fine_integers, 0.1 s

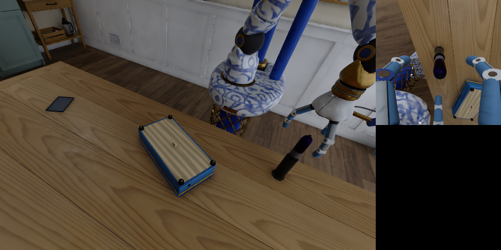R 331 304 220, 0 -1 -100, 75 -66 0, 122, tips 0 -69 147, 60 34 147, -60 34 147. Base. Camera 854 129 577, -67 -30 -68, -48 87 9
33057,30420,22023,28620,12860,-92,12169,0,-6884,14665,5962,3428,14688,-5976,3432,14687,0,0,0

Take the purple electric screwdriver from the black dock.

32962,30206,18310,28621,12876,-57,10558,0,-6349,14666,4963,2881,14688,-4975,2885,14688,0,2,0
